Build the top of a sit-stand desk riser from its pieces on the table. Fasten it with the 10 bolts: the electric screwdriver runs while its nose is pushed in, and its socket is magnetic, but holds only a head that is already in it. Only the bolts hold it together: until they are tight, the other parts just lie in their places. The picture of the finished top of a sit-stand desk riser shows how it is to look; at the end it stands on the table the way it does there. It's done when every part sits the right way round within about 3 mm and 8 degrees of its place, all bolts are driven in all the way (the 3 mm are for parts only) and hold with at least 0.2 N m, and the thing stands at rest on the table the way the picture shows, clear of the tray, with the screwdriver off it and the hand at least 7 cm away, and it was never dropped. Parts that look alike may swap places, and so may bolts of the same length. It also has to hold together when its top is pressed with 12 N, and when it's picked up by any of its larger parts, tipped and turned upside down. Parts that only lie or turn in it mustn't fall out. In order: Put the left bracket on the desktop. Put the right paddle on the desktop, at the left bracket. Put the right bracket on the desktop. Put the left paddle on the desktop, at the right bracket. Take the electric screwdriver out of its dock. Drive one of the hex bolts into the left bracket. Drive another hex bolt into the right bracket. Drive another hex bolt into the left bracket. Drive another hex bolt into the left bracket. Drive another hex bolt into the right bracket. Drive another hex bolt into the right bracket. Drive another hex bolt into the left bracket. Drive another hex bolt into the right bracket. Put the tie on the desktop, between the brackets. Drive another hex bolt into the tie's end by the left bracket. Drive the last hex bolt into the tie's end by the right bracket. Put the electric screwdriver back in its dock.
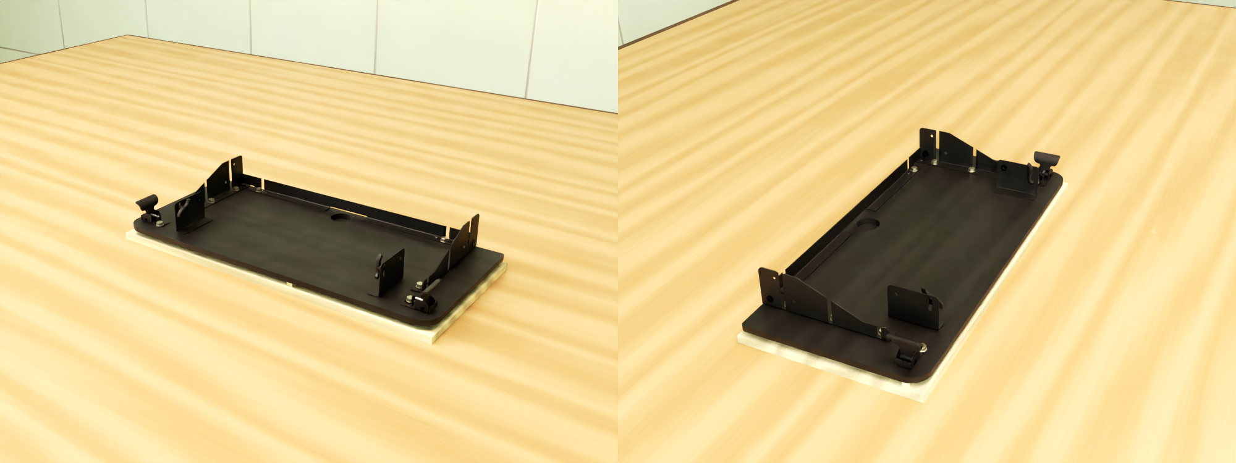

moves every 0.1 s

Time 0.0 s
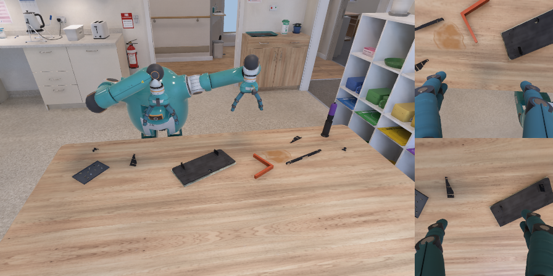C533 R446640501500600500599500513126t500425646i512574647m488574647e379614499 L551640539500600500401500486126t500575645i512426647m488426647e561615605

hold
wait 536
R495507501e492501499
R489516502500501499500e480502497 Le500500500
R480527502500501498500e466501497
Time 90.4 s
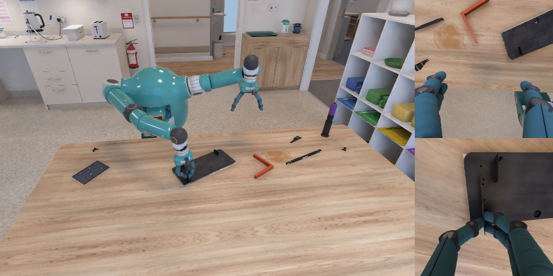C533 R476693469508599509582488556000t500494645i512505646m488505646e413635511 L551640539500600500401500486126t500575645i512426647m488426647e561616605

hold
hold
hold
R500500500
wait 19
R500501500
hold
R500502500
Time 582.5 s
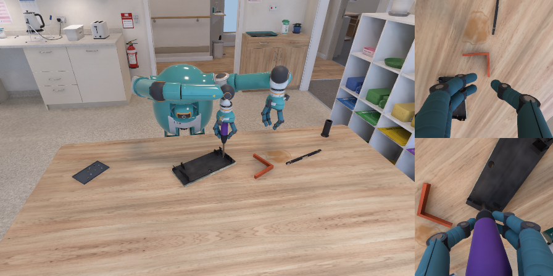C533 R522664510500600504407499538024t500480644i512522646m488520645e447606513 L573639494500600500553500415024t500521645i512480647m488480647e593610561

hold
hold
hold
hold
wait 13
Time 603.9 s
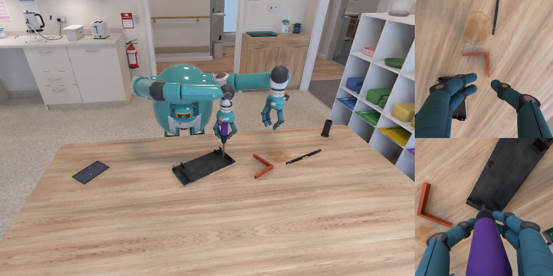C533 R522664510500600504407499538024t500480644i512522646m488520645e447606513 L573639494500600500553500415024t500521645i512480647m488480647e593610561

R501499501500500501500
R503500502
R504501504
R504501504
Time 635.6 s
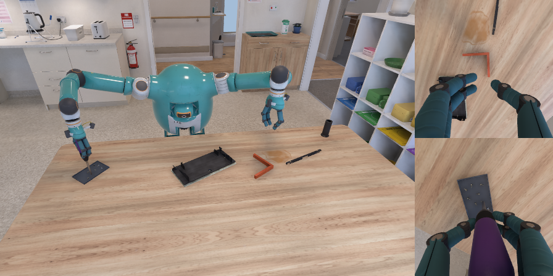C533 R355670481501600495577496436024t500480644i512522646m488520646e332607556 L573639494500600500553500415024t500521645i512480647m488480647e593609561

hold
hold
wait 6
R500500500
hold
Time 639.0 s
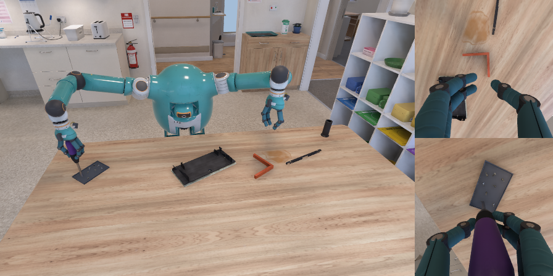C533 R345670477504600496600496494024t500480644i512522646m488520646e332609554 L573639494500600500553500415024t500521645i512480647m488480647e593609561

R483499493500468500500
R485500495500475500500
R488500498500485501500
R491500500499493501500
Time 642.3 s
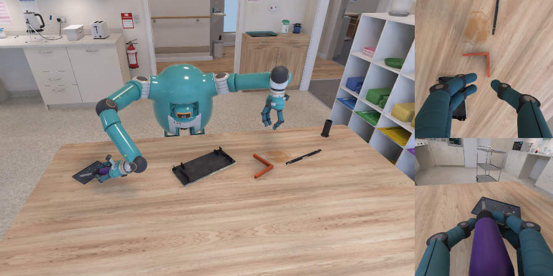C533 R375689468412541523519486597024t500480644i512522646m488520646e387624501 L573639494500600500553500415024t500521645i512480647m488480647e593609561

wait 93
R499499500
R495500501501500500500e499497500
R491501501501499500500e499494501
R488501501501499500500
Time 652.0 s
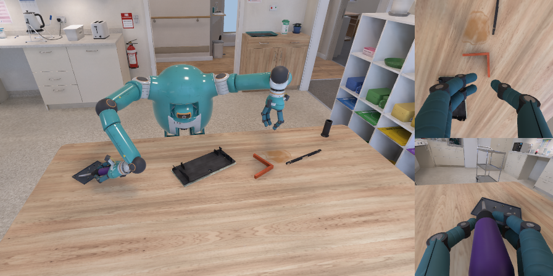C533 R373690469412540523519485597024t500480644i512522646m488520646e386623501 L573639494500600500553500415024t500521645i512480647m488480647e593610560

R488500501501499499500
R491503502e496498501
R496500500
R499499500
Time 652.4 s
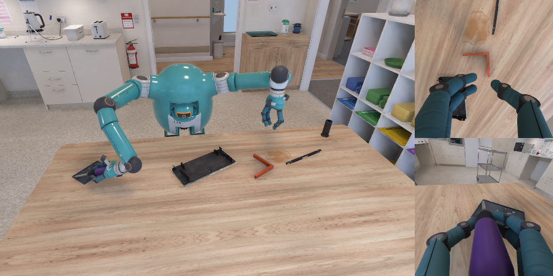C533 R369690469412541523518484597024t500480644i512522646m488520646e385621502 L573639494500600500553500415024t500521645i512480647m488480647e593609561

R499500500
hold
hold
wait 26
R500500501
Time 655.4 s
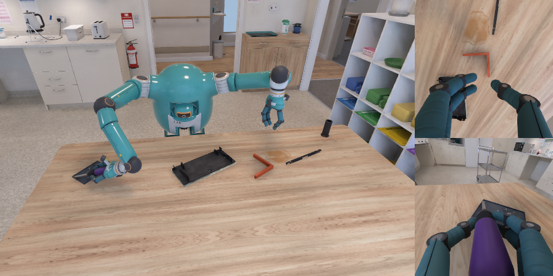C533 R369690469412541523518484597024t500480644i512522646m488520646e384621502 L573639494500600500553500415024t500521645i512480647m488480647e593609561

R499500501
R498500501
R497500501
R497500502499501501500
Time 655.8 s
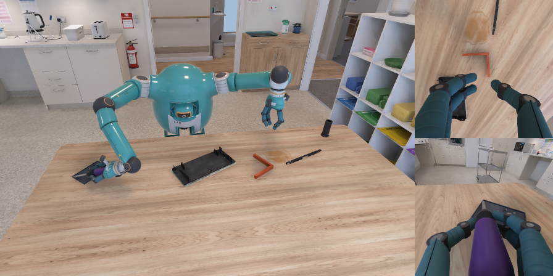C533 R368691469412541523518484597024t500480644i512522646m488520646e384621502 L573639494500600500553500415024t500521645i512480647m488480647e593609561

R498500502498501501500
R498499501497501500500
R498499501496502500500
R499499501494503501500
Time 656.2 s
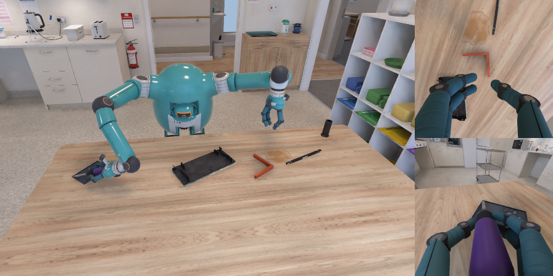C533 R367691470412541523521489597024t500480644i512522646m488520646e383621503 L573639494500600500553500415024t500521645i512480647m488480647e593609561

R500499501493503502500
R499499501493503502500
R499499501493503501500
R500499500494502501500
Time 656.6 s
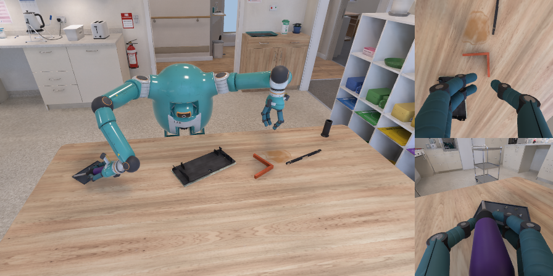C533 R367691470412542523525500597024t500480644i512522646m488520646e382621503 L573639494500600500553500415024t500521645i512480647m488480647e593609561

R500499500494502502500
R500499501492503502500
R500499501491504502500
R500499500491504501500
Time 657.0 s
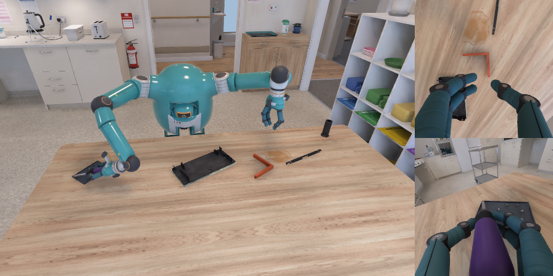C533 R367691470412542522529512595024t500480644i512522646m488520646e381621503 L573639494500600500553500415024t500521645i512480647m488480647e593609561

R499500500493503501500
R499500500495502501500
R500500501497502501500
hold
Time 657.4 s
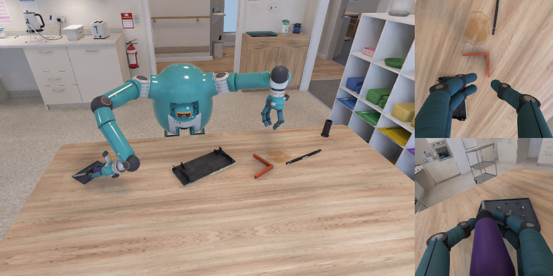C533 R367691470412542522532519593024t500480644i512522646m488520646e381621503 L573639494500600500553500415024t500521645i512480647m488480647e593609561

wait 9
R500499500
R501498500
R504497499
R510496497
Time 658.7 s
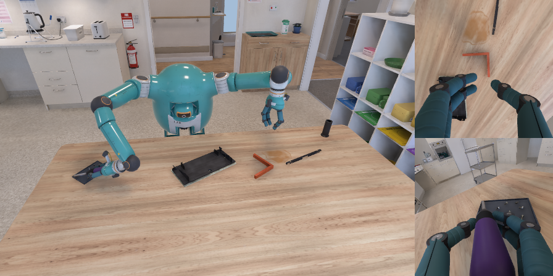C533 R367690470412542522532519593024t500480644i512522646m488520646e381621503 L573639494500600500553500415024t500521645i512480647m488480647e593609561

R515495496
R516495496
R513497497e512498497
R510498498
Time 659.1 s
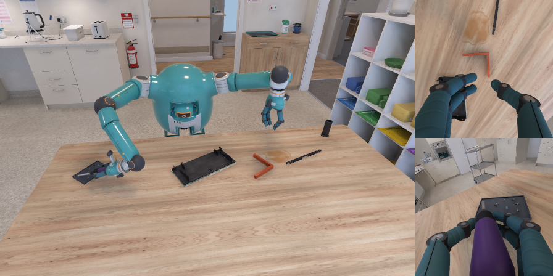C533 R373689469412542522532519593024t500480644i512522646m488520646e386621502 L573639494500600500553500415024t500521645i512480647m488480647e593609561

R507498498e508496498
hold
hold
hold
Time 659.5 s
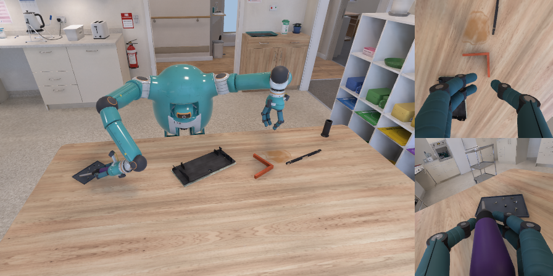C533 R375688468412542522532519593024t500480644i512522646m488520646e388620501 L573639494500600500553500415024t500521645i512480647m488480647e593610560

hold
hold
hold
hold
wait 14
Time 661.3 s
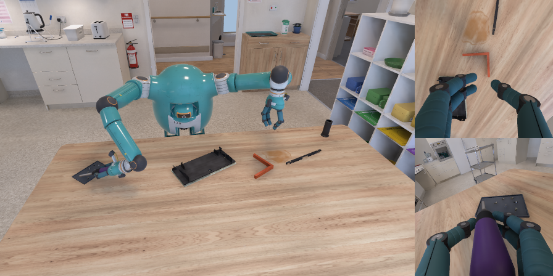C533 R375689468412542522532519593024t500480644i512522646m488520646e388620501 L573639494500600500553500415024t500521645i512480647m488480647e593610561

hold
hold
hold
Rt500525488
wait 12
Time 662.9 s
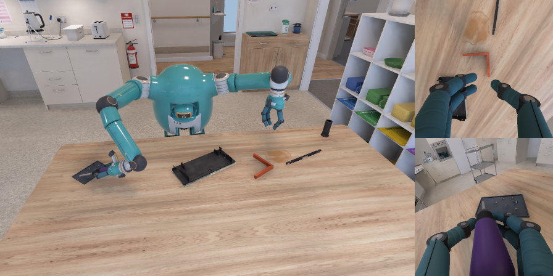C533 R375689468412542522532519593024t500480644i512522646m488520646e388620501 L573639494500600500553500415024t500521645i512480647m488480647e593610561

hold
hold
hold
hold
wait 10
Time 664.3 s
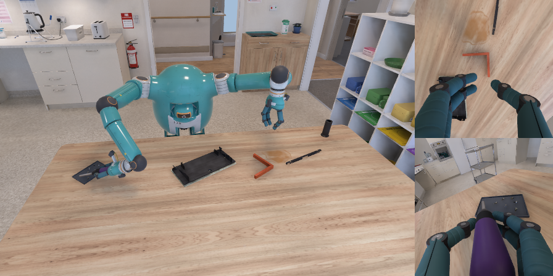C533 R375689468412542522532519593024t500480644i512522646m488520646e388620501 L573639494500600500553500415024t500521645i512480647m488480647e593610561

hold
hold
hold
hold
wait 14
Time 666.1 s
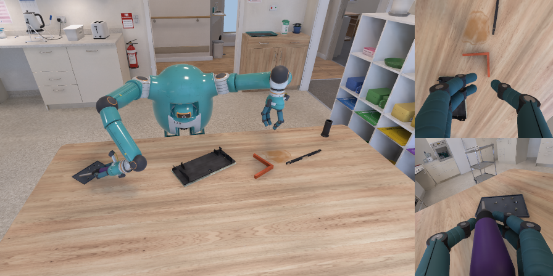C533 R375689468412542522532519593024t500480644i512522646m488520646e388620501 L573639494500600500553500415024t500521645i512480647m488480647e593610561

hold
hold
hold
hold
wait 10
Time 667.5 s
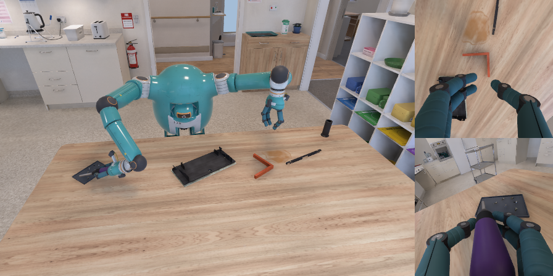C533 R375689468412542522532519593024t500480644i512522646m488520646e388620501 L573639494500600500553500415024t500521645i512480647m488480647e593610561

R500496500
R500486500
R503475501500499499500e496480504
R515467506499495496500e499465506
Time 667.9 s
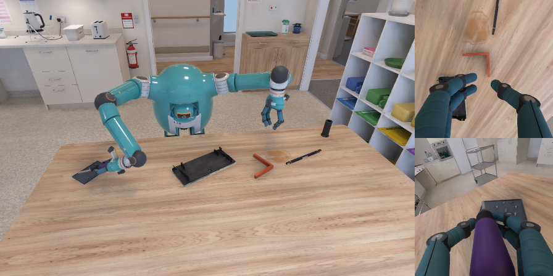C533 R376682468412543520531519593024t500480644i512522646m488520646e387616502 L573639494500600500553500415024t500521645i512480647m488480647e593609561

R527465513499492493500
R537470518499490491500e503460510
R541479521500488489500e506464510
R543479522500486488500
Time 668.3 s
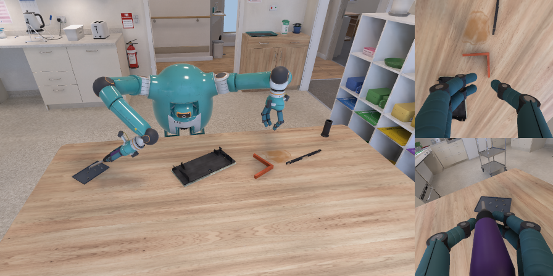C533 R392670476417555505517517597024t500480644i512522646m488520646e387600506 L573639494500600500553500415024t500521645i512480647m488480647e593609561

R543479522500485486500
R540481522501484485500
R538481521503483484500e491478513
R536482519504482483500
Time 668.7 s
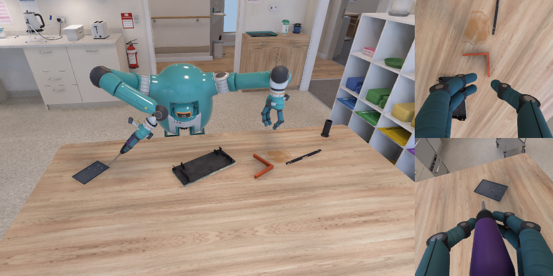C533 R410663485433573487495513599024t500480644i512522646m488520646e385589511 L573639494500600500553500415024t500521645i512480647m488480647e593609561

R534483518505481483500
R531485515507481484500
R530485512508481484500
R530485509509480484500
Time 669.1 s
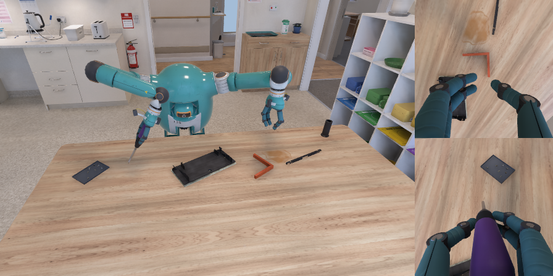C533 R424657491457588479469508595024t500480644i512522646m488520646e379585516 L573639494500600500553500415024t500521645i512480647m488480647e593609561

R530486506510480485500
R531488503511481486500
R532490500511482487500
R534492498511482488500i500475489
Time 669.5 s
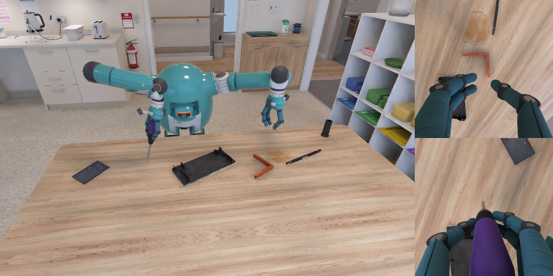C533 R438652492481597485444502583024t500480644i512522646m488520646e376586517 L573639494500600500553500415024t500521645i512480647m488480647e593609561

R536493497511483490500
R538496496511484491500
R540499496511485493500e526507487
R541505496510487494500
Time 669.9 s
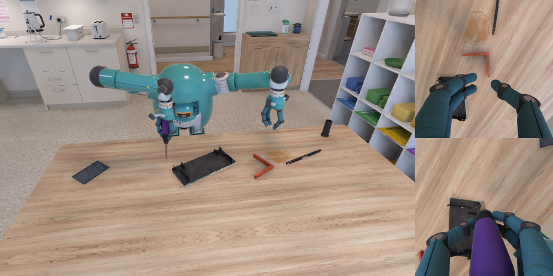C533 R455651491495600499426497568024t500480644i512522646m488520646e384589511 L573639494500600500553500415024t500521645i512480647m488480647e593609561

R538512496508490495500
R525520497506493497500e520513489
R511524498503496498500
R502520499
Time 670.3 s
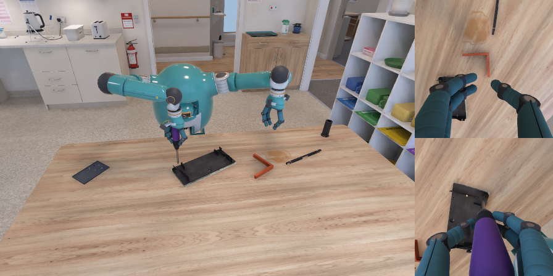C533 R464660490499600507420495560024t500480644i512522646m488520646e393595507 L573639494500600500553500415024t500521645i512480647m488480647e593609561

R500514500
R500506500
hold
hold
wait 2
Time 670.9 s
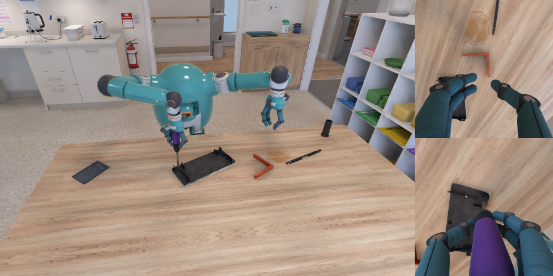C533 R464663490499600506420496560024t500480644i512522646m488520646e393597506 L573639494500600500553500415024t500521645i512480647m488480647e593609561

hold
hold
hold
hold
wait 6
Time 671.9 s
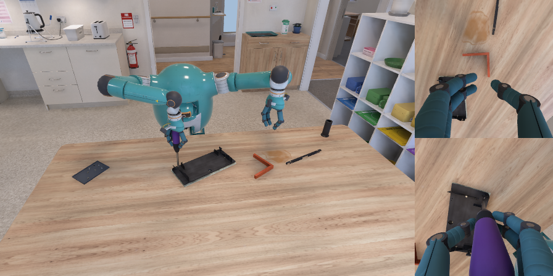C533 R464663490499600506420496560024t500480644i512522646m488520646e393597506 L573639494500600500553500415024t500521645i512480647m488480647e593609561

hold
hold
hold
hold
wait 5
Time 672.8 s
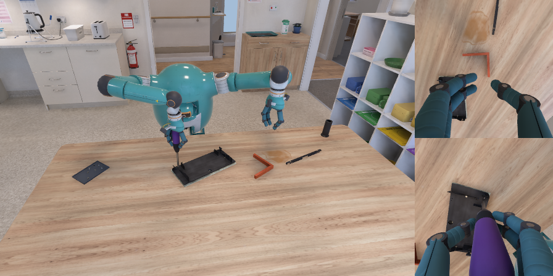C533 R464663490499600506420496560024t500480644i512522646m488520646e393597506 L573639494500600500553500415024t500521645i512480647m488480647e593609561

hold
hold
hold
hold
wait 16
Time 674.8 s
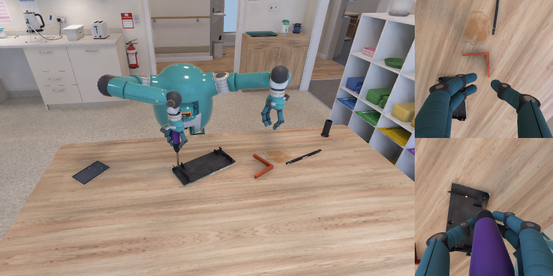C533 R464663490499600506420496560024t500480644i512522646m488520646e393597506 L573639494500600500553500415024t500521645i512480647m488480647e593609561

hold
hold
hold
hold
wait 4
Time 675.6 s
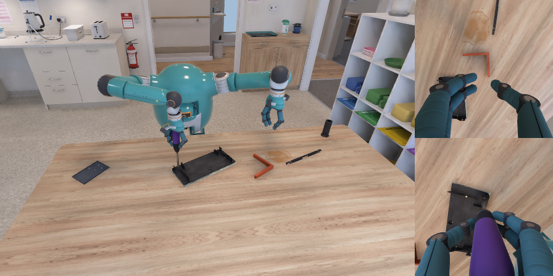C533 R464663490499600506420496560024t500480644i512522646m488520646e393597506 L573639494500600500553500415024t500521645i512480647m488480647e593609561

hold
hold
hold
hold
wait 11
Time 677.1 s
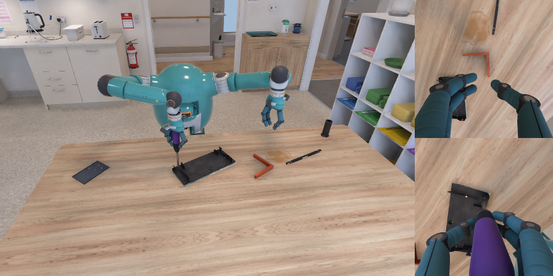C533 R464663490499600506420496560024t500480644i512522646m488520646e393597506 L573639494500600500553500415024t500521645i512480647m488480647e593609561

Ri500475490
hold
hold
hold
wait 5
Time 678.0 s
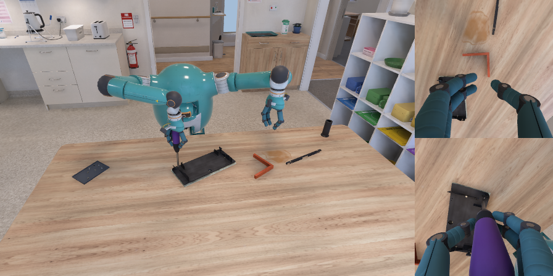C533 R464663490499600506420496560024t500480644i512522646m488520646e393597506 L573639494500600500553500415024t500521645i512480647m488480647e593609561

hold
hold
hold
hold
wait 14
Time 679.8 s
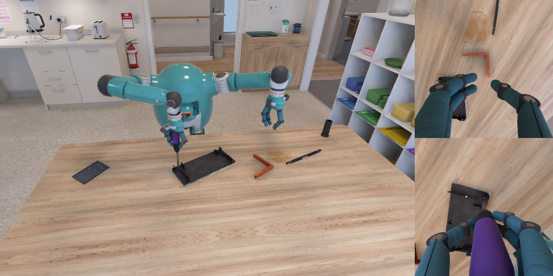C533 R464663490499600506420496560024t500480644i512522646m488520646e393597506 L573639494500600500553500415024t500521645i512480647m488480647e593609561

hold
hold
hold
hold
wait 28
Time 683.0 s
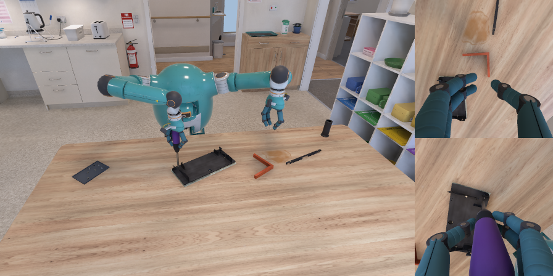C533 R464663490499600506420496560024t500480644i512522646m488520646e393597506 L573639494500600500553500415024t500521645i512480647m488480647e593609561

hold
hold
hold
hold
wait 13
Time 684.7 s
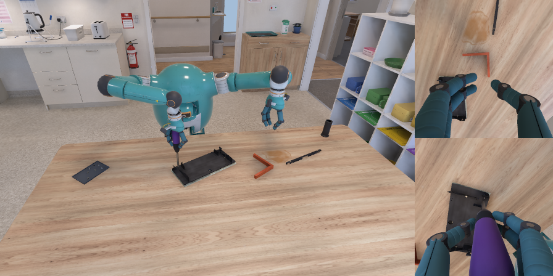C533 R464663490499600506420496560024t500480644i512522646m488520646e393597506 L573639494500600500553500415024t500521645i512480647m488480647e593609561

hold
hold
hold
hold
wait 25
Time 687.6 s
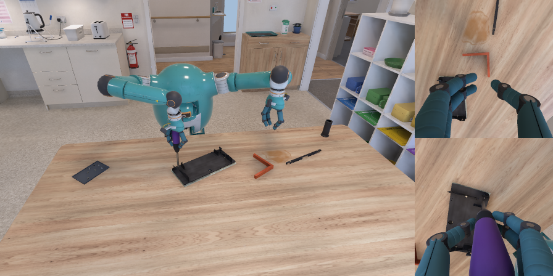C533 R464663490499600506420496560024t500480644i512522646m488520646e393597506 L573639494500600500553500415024t500521645i512480647m488480647e593609561

hold
hold
hold
hold
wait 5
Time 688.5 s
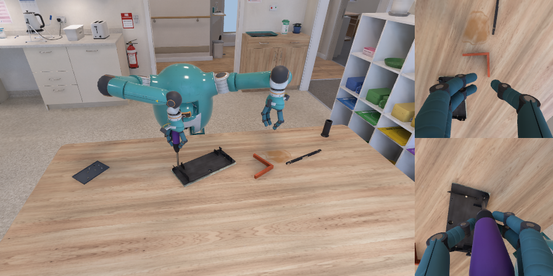C533 R464663490499600506420496560024t500480644i512522646m488520646e393597506 L573639494500600500553500415024t500521645i512480647m488480647e593609561

hold
hold
hold
hold
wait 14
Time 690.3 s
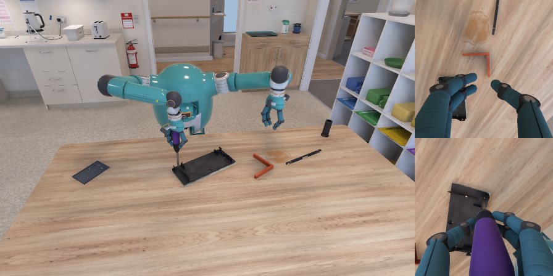C533 R464663490499600506420496560024t500480644i512522646m488520646e393597506 L573639494500600500553500415024t500521645i512480647m488480647e593609561

hold
hold
hold
hold
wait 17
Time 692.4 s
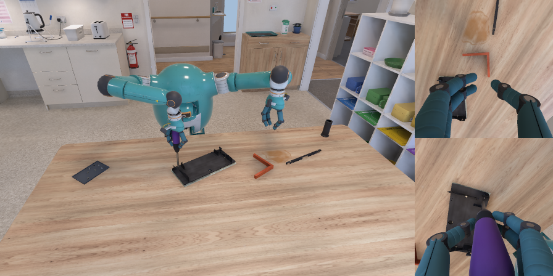C533 R464663490499600506420496560024t500480644i512522646m488520646e393597506 L573639494500600500553500415024t500521645i512480647m488480647e593609561

hold
hold
hold
hold
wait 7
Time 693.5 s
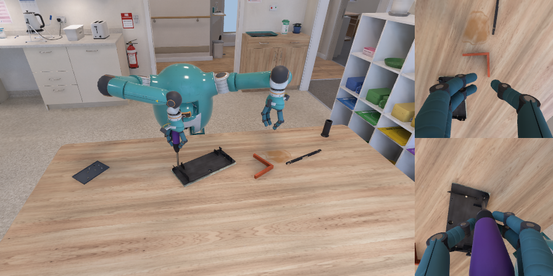C533 R464663490499600506420496560024t500480644i512522646m488520646e393597506 L573639494500600500553500415024t500521645i512480647m488480647e593609561

hold
hold
hold
hold
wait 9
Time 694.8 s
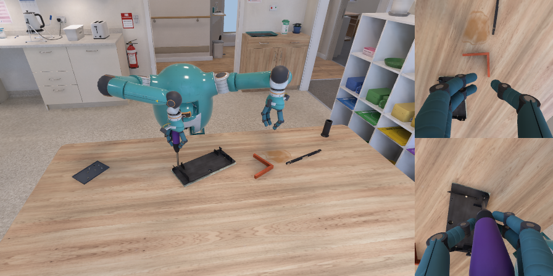C533 R464663490499600506420496560024t500480644i512522646m488520646e393597506 L573639494500600500553500415024t500521645i512480647m488480647e593609561

hold
hold
hold
hold
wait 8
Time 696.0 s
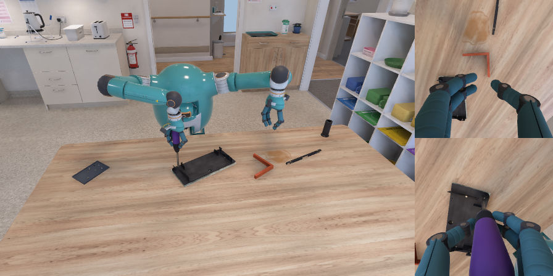C533 R464663490499600506420496560024t500480644i512522646m488520646e393597506 L573639494500600500553500415024t500521645i512480647m488480647e593609561

hold
hold
hold
hold
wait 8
